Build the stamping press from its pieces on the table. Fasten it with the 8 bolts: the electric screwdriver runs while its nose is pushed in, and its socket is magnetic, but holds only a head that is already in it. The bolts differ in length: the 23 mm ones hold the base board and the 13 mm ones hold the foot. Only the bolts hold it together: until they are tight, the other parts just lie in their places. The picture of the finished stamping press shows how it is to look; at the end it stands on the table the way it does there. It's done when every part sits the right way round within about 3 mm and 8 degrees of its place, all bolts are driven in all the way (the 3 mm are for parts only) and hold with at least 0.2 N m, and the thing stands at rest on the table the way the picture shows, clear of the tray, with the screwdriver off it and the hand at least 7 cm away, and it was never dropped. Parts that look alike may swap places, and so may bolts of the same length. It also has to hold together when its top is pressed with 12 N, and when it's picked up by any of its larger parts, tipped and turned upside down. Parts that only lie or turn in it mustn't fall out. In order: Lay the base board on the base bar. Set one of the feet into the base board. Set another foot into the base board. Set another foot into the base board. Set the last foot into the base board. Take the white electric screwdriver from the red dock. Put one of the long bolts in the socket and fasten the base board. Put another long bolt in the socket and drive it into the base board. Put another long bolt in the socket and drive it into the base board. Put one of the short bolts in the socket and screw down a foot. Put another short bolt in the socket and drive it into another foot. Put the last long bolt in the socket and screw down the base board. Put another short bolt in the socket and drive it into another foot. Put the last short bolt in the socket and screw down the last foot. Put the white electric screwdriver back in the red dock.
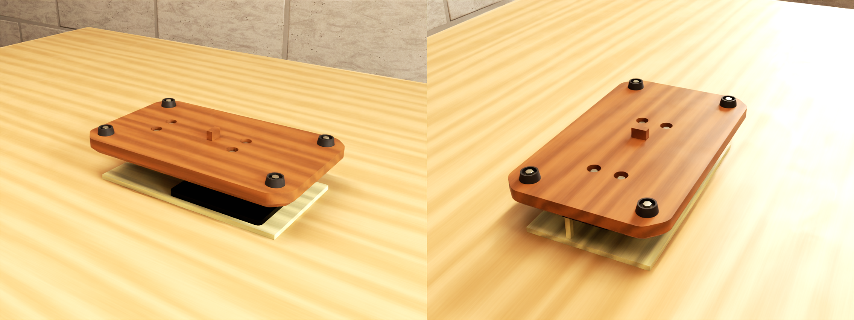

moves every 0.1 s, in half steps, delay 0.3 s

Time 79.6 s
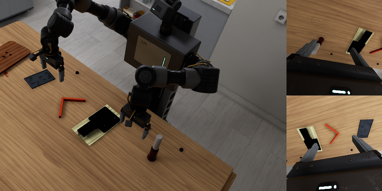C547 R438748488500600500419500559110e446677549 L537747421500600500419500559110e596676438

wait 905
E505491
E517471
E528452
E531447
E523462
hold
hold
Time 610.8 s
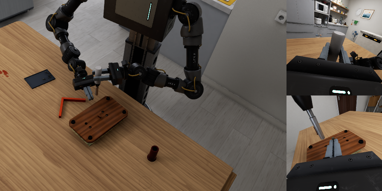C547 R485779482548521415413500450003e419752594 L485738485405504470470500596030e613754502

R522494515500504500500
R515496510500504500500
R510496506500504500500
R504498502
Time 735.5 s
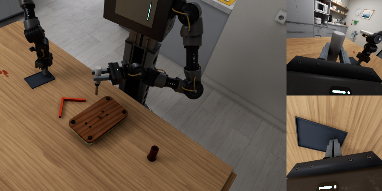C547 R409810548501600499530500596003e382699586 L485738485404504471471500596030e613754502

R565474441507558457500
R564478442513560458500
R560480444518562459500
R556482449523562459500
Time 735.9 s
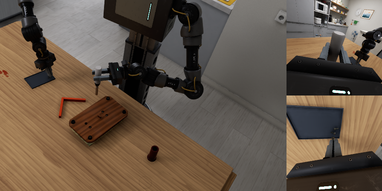C547 R420803539523597497555489583003e382697585 L485738485404504471471499596030e613754502

R551482452525560463500
R549484453527560463500
R546486452530558464500
R545488453533558465500
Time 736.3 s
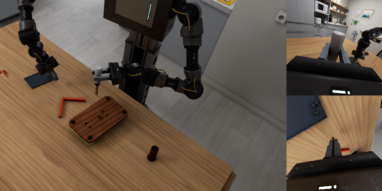C547 R432800529547588494577462551003e384701581 L485738485404504471471500596030e613754502

R545488453534558467500
R544488456534558467500
R545488458536556466500
R544488461537556465500
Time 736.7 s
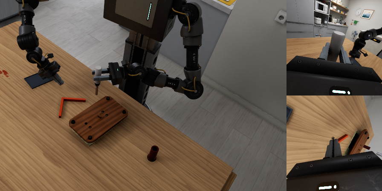C547 R441797519564576489577436508003e386707578 L485738485404504471471500596030e613754502

R544488461538556466500
R544488461538556466500
R545488462537554465500
R545488462538554462500
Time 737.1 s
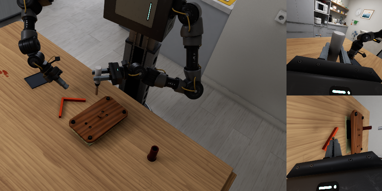C547 R450795510575563480554424464003e390714578 L485738485404504471471500596030e613754502

R547488461537554460500e522544522
R544486461534554459500
R544484461533554458500
R547482461532552456500
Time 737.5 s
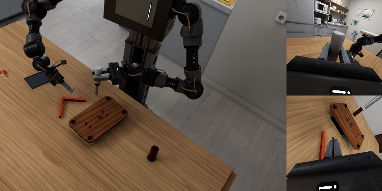C547 R459792503579552466516430430003e394723581 L485738485404504471471500596030e613754502

R551480461529552453500
R553478460528552452500
R554476457524550449500
R551472457518548448500
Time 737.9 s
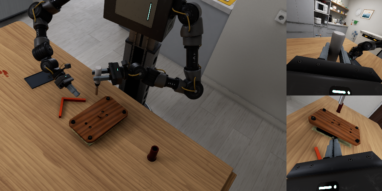C547 R468789495576539448470450419003e399733586 L485738485404504471471500596030e613754502

R550470459514544448500
R543472466511538455500
R538474473507528464500
R528480484503518477500
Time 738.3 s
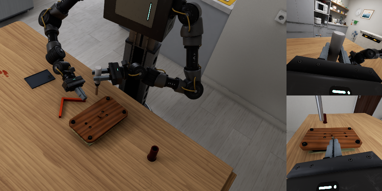C547 R478784486566523429432480430003e410745592 L485738485404504471471500596030e613754502

R518484494500510488500
R510488501
hold
hold
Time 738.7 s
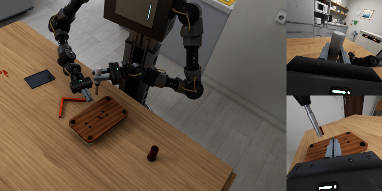C547 R485780481557513419418500443003e422754595 L485738485404504471471500596030e613754502

hold
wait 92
R507500505500510500500
R516500512500524500500
R522498515500532500500
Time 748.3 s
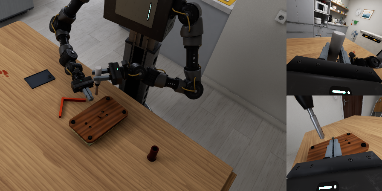C547 R485779482556512418417500444003e423755596 L485738485404504471471500596030e613754502

R521496516500536500500
R517496513498536501500
R513498511500536500500
R508496507500536500500e583524528
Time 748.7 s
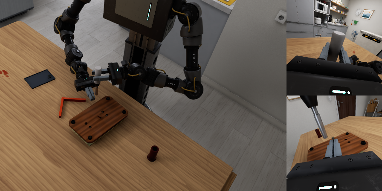C547 R488779483545512412411500454003e430759601 L485738485404504471471500596030e613754502

R506496506500534500500
R505498504500524500500
R502498503500512500500
R498496501
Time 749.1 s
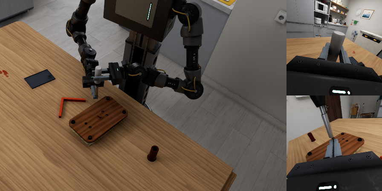C547 R490778485523512403403500477003e445765608 L485738485404504471471500596030e613754502

R497494499
hold
R499498498500502500500
R502498499500506500500
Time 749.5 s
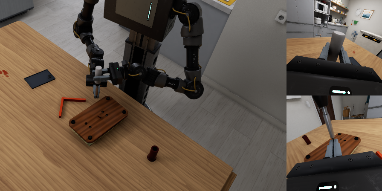C547 R491777486512512402401500488003e453767610 L485738485404504471471500596030e613754502

R502498499500510500500
R503498501500514500500
R501498502498516501500
R499498503498516501500
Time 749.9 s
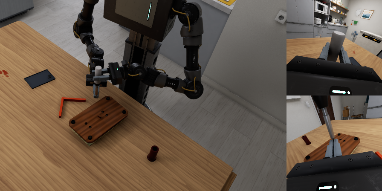C547 R491777486511512401401500489003e454767610 L485738485404504471471500596030e613754502

R497502502500514500500 L500498500
R498500501
R499500498500496500500
R502498499500490500500
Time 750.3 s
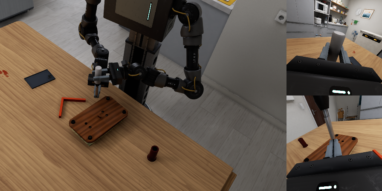C547 R491777486501512401400500499003e462768611 L485738485404504471471500596030e613754502

R500498500500488500500
R501498502500488500500
R501498502500486500500
hold
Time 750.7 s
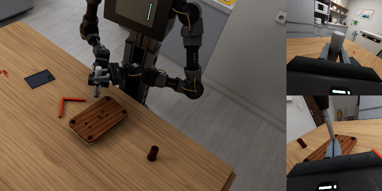C547 R491777486501512401400500499002e462768611 L485738485404504471471500596030e613754502

hold
R502498499500498500500
hold
R500498500
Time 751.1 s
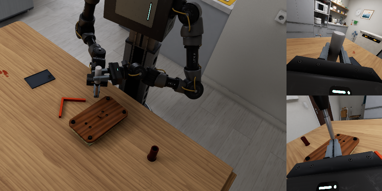C547 R491776486509512401400500491003e456767611 L485738485404504471471499596030e613754502

hold
hold
hold
hold
hold
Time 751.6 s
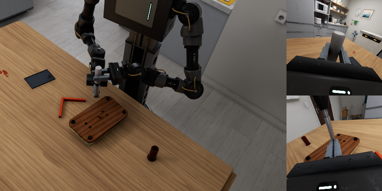C547 R491776486509512401400500490003e456767611 L485738485404504471471500596030e613754502

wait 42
R500500500500500500514
R500500500500500500513
hold
hold
hold
hold
R500502507
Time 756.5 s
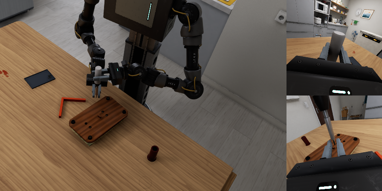C547 R491776486509512401400500490016e456767611 L485738485404504471471500596030e613754502

R498508520
R493514532499498491500
R486514540504494475500
R480512542507488457500 L498500497
R475508537511482443500 L496506489500498500500
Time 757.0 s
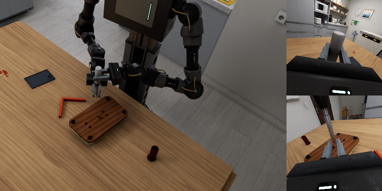C547 R490777488510512401400500490016e455767612 L485738485404504471471499596030e613754502

R470506531513478435500 L491516473
R467500526515474434500 L485524458499496498500
R467500526515472434500 L480530442499494498500
R464500526514470436500 L478534430500494500500
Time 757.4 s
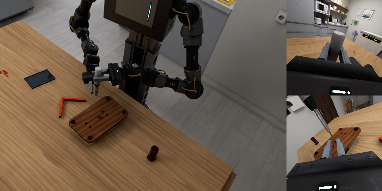C547 R487780496522513403406531483016e446764619 L485739484405504470470499595030e613754502

R462502527514470441500 L477538421500494500500
R462502527514470448500 L478540418499494498500
R470500520512476461500 L480540426e474490476
R484500512507486480500 L487540441
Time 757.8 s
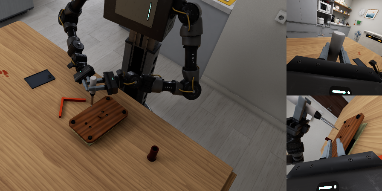C547 R480780501544507411434570473016e430757620 L481745471406504467467500594030e610753500

L492534463
L498530480500498500500
L500524493
L502518499
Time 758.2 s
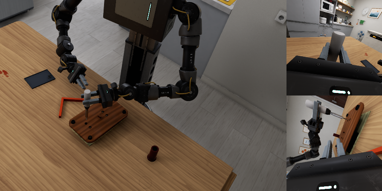C547 R474780504557502418455584471016e421752619 L477754458406505465465500594030e604751495

L500510500
hold
hold
hold
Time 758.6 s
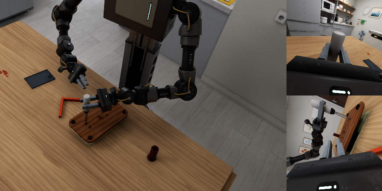C547 R475780505557502418455584471016e421752619 L477758456407505464464500593030e603752496

hold
hold
hold
hold
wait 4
